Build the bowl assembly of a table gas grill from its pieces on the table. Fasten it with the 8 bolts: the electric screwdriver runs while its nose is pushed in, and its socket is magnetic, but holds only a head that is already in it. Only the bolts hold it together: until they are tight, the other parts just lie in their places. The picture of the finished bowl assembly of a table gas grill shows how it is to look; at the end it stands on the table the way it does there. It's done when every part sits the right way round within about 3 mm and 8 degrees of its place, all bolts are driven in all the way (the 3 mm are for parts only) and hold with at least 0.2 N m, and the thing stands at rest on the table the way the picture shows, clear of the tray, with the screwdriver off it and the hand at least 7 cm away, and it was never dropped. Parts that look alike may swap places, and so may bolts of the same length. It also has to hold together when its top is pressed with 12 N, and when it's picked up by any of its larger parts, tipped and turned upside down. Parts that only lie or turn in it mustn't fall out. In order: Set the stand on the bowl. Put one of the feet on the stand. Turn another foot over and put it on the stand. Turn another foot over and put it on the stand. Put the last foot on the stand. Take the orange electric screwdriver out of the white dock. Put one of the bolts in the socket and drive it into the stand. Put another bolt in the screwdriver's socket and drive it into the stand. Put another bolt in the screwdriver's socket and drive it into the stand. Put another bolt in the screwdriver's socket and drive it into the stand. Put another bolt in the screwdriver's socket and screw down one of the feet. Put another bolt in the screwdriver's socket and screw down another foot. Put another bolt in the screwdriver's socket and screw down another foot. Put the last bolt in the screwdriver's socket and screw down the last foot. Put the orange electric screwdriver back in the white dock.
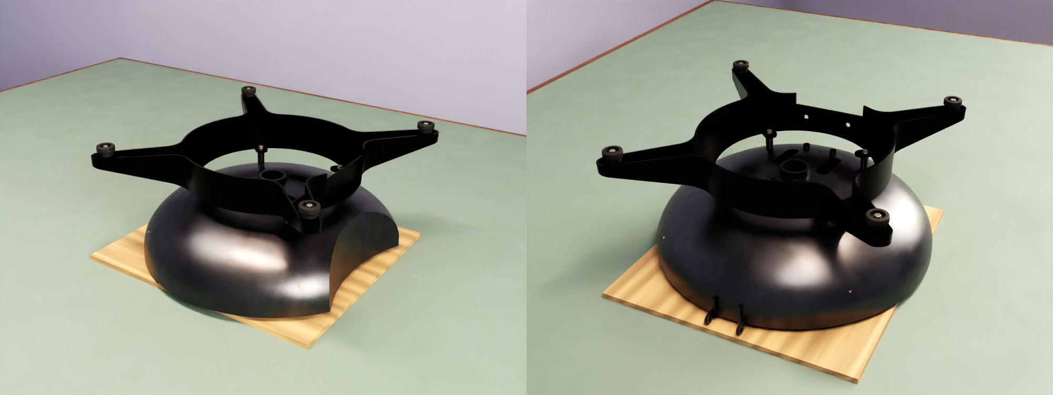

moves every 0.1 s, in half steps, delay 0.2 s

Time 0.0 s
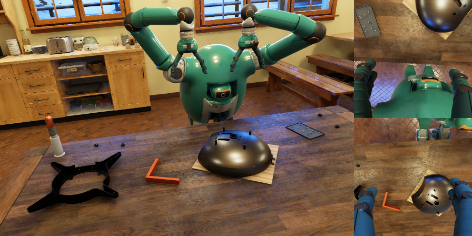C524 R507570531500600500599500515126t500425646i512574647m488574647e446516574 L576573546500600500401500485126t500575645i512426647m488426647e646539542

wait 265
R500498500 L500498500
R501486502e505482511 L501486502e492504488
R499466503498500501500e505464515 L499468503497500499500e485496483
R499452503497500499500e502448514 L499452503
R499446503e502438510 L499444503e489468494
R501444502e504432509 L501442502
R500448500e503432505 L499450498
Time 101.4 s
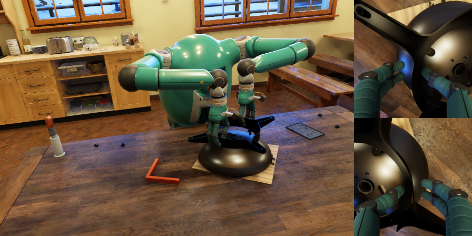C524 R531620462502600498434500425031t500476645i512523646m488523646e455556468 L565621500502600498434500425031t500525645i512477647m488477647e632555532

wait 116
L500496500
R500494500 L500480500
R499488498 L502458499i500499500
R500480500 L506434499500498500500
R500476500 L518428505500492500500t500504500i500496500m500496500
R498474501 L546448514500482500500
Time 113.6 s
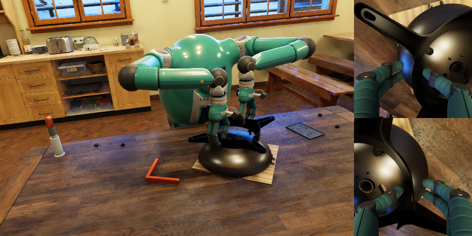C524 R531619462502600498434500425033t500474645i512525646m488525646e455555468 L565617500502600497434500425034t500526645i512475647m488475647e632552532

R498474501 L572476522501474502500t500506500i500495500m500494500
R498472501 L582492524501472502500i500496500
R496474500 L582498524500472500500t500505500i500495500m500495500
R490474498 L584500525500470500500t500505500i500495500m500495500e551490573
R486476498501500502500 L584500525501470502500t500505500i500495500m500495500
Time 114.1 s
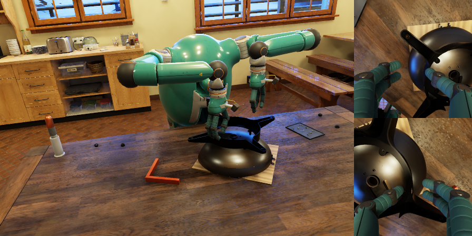C524 R531612462502600498434500425033t500474645i512525646m488525646e455552469 L579606504502600498448499415045t500532645i512470647m488470647e642546543

R483478497 L583502523501470502500t500505500i500494500m500494500
R480482496 L581502522500472500500t500505500i500495500m500495500
R476484496 L581504522500472500500t500506500i500494500m500494500
R476486496 L581508522500470500500t500505500i500495500m500495500
R476488496 L577516528502470499500t500506500i500494500m500494500
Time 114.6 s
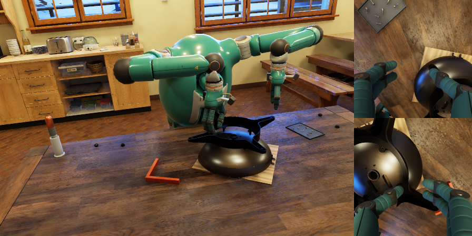C524 R527605461501600498434500425033t500474645i512525646m488525646e451549470 L601606511501600498473498404059t500539645i512463647m488462647e655545564

R474488496 L575524534502470499500t500505500i500495500m500495500
R473488495501500502500 L571526540500470500500t500506500i500494500m500494500
R475488494 L569526545500472500500i500495500m500495500
R476488496 L569524545500472500500t500506500i500494500m500494500
R474490496 L567524546501472502500t500505500i500495500m500495500
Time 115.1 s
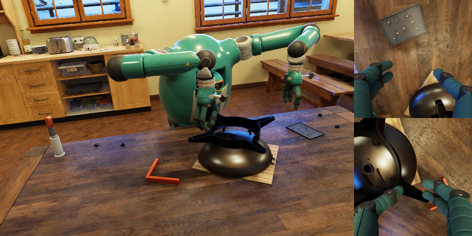C524 R520602460501600498434499425033t500474645i512525646m488525646e445547472 L622611519501600499501499400075t500547645i512455647m488455647e660545583

R473490495 L566524549501470502500t500506500i500493500m500494500
R475490494 L565524551500470500500i500496500
R475490494 L565524551500470500500t500506500i500494500m500494500
R475490494503500501500 L565524549500470500500t500504500
R473490495 L565524549502472499500t500507500i500493499m500493499
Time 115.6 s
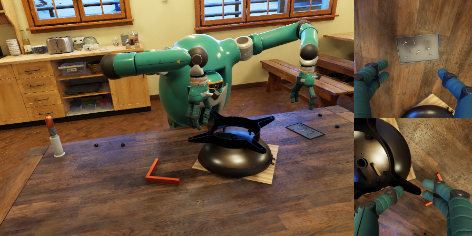C524 R513599459501600498434499425033t500474645i512525646m488525646e439545475 L640617532500600499528499404091t500555645i512446647m488447647e660543603

R473488495 L565524549502472499500t500504500i500496499m500496499
R473488495 L565526549500470500500t500507500i500493500m500493500
R474490496 L565526549500470500500t500503500i500497500m500497500
R474492496 L565526549500470500500t500507500i500493500m500493500
R475490494501500502500 L563526550500472500500t500503500i500497500m500497500
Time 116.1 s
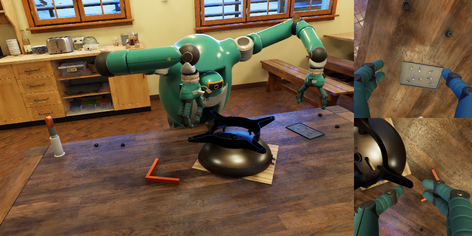C524 R506596457501600499434500425033t500474645i512525646m488525646e434544478 L657624545500600500553500415106t500562645i512439646m488439646e657539616

R475490494 L563526550500472500500t500507500i500493500m500493500
R476490496 L562526548502472499500t500503500i500497500m500497500
R479492497 L552520542502476499500t500505500i500495500m500495500e497504512
R485494496 L541514532500482500500
R489496496 L527508521500488500500t500503500i500497500m500497500
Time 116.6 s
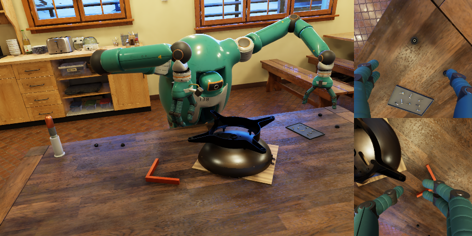C524 R499593456500600500434500425033t500474645i512525646m488525646e429542482 L675631559500600500574500433124t500571645i512430646m488430646e654536621

R494496496 L516508517502492499500
R497498499 Lt500501500
hold
hold
L500500500
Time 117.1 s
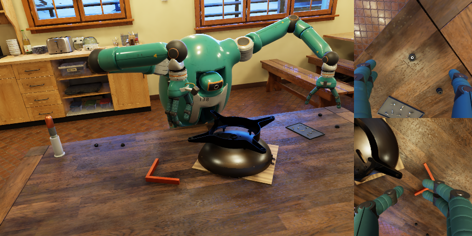C524 R496592455500600500434500425033t500474645i512525646m488525646e427542483 L681634565500600501581501441126t500575645i512426646m488426646e654537623

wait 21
Lt500492500i500508500m500508500
L502502499t500487500i500513500m500513500
L502504499t500488500i500512500m500512500
L500506500t500491500i500511500m500511500
L500506500t500494500i500512500m500512500
L500504500t500495500i500512500m500512500
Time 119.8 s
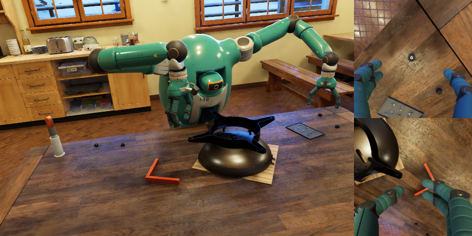C524 R496592456500600500434500425033t500474645i512525646m488525646e427542483 L682634564500600501581500441108t500564646i512438647m488438647e654537622

L501504502t500494500i500511500m500512500
L501506502t500493499i500512494m500512494
L500510500t500492500i500512490m500512490
L501514502t500491500i500513485m500513485
L502520504t500491496i500511489m500511489
